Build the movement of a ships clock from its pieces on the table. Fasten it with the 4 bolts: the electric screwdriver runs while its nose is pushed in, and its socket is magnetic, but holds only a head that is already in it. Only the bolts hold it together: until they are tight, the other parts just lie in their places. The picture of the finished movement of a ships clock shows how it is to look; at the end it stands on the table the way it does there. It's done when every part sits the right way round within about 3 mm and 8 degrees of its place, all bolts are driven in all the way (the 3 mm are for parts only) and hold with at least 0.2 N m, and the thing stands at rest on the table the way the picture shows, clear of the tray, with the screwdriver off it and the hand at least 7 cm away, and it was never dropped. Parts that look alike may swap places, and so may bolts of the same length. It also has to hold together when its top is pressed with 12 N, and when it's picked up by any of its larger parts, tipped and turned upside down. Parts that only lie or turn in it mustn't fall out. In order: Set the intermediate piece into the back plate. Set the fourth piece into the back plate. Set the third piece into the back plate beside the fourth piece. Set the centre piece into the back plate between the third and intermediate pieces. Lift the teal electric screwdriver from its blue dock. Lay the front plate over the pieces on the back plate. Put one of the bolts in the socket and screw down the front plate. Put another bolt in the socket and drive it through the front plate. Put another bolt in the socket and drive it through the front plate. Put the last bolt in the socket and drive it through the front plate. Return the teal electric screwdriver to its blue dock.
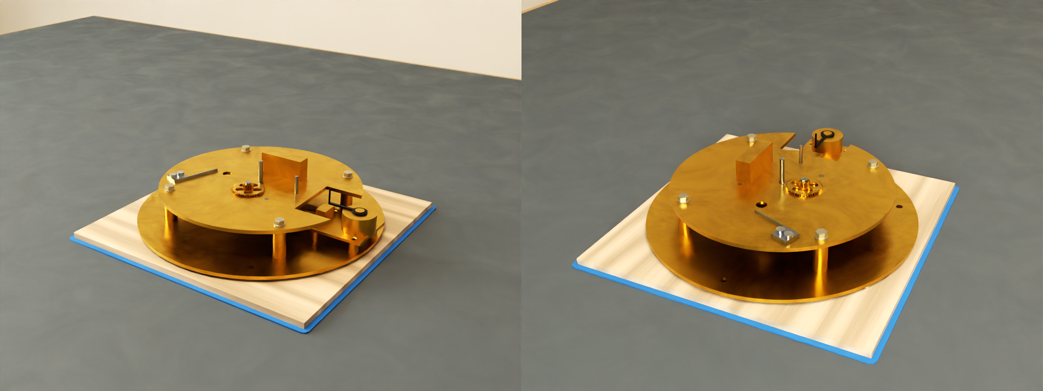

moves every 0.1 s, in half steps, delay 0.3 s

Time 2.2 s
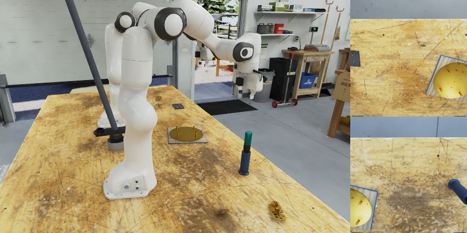C521 R587586541500600500532500405080e487502482 L545569658500600500532500405080e427501643

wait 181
R500500500500500500464 L500500500500500500460
R498498490500498500500 L495504506500498500460
R494494477499494502500 L488510514498494499460
R490490454498488504500 L474522532496490498460
R488492437497484505500 L461534545496486498460
R488492419497480505500 L447542558496480498500
R487494405496476507500 L442548564495476497500
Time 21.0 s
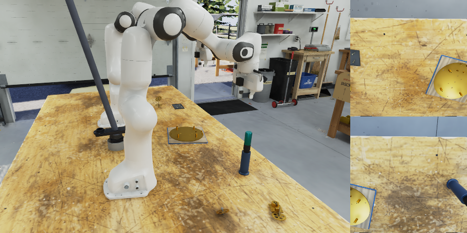C521 R586585537499600500535500406052e484501481 L544571660500600499535499406050e425500643

R488502399496474507500 L439550569495476497500
R490516398496474507500 L440550570495476497500
R494530400494474508500 L443548570496476495500
R499536402494474508500 L444548568496474495500
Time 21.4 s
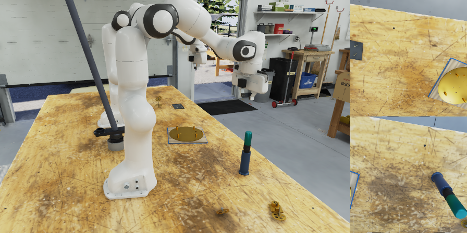C521 R583583519496600497550500413044e478499475 L532580672502600496548495413018e418499644

R502544406495474506500 L442548567497476496500
R505548405493476505500 L441550569497476496500
R509554410493474505500 L441552569496476495500
R512560412493474505500 L440554570496476495500
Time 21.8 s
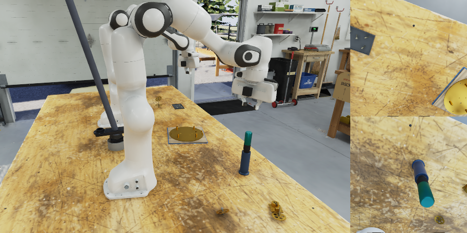C521 R582590498491599493567500426044e477499472 L520591687506600493563491423018e414498645

R513566419493474505500 L442554571497476496500
R514572426492474503500 L442554571497474496500
R515576429492474503500 L442554571497474496500
R515574429492476503500 L442552571498476495500
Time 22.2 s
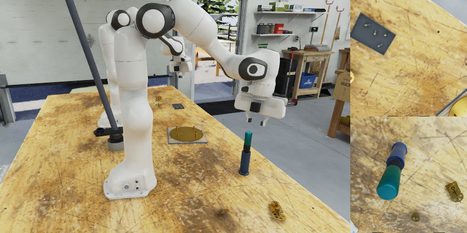C521 R584602478489598486580500440044e483500472 L507602702511599491575486436018e414499648

R517576430492476503500 L441550569498476495500
R521576430492474503500 L439550569498476495500
R523580431493474501500 L440552570498476495500
R525580432493474501500 L441554573498474495500
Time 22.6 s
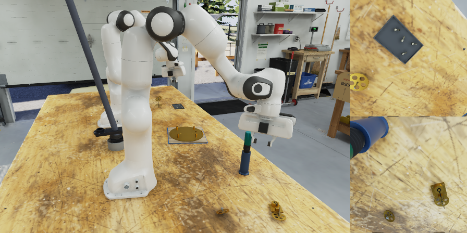C521 R587618463490597478590500457044e494504471 L495613717516598491585482451018e417500653

R524580438491474500500 L441554573500474496500
R522580446492476498500 L439556574500476496500
R516570456494482499500 L437556573501476494500
R510556467496488500500 L436556570499474493500
